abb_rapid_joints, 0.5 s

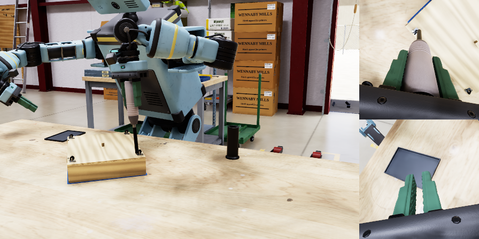R joints 115 29 -101 61 140 -100 74, 506 -165 900, -65 42 -63, 62 77 -13, 11. L joints 114 62 -73 102 87 -106 39, 499 379 978, 0 9 -100, -1 -100 -9, 33. Torso joints 387. Base. Camera 1254 1145 1168, -77 -60 -22, -61 79 -1
T_ROB_R: MoveAbsJ [115.3,29.0,-101.5,61.4,139.8,-100.5,73.6], vmax, fine, tool0;
T_ROB_R: g_MoveTo 10.6;
T_ROB_L: MoveAbsJ [114.4,61.8,-73.3,102.3,86.9,-106.3,39.0], vmax, fine, tool0;
T_ROB_L: g_MoveTo 33.2;
Set_torso [387.0];
Set_base [0.0,0.0,0.0];

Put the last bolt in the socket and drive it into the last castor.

T_ROB_R: MoveAbsJ [115.3,28.9,-101.5,61.3,139.8,-100.6,73.6], vmax, fine, tool0;
T_ROB_L: MoveAbsJ [114.0,62.0,-73.4,102.2,86.9,-105.7,38.8], vmax, fine, tool0;
T_ROB_L: g_MoveTo 0.6;
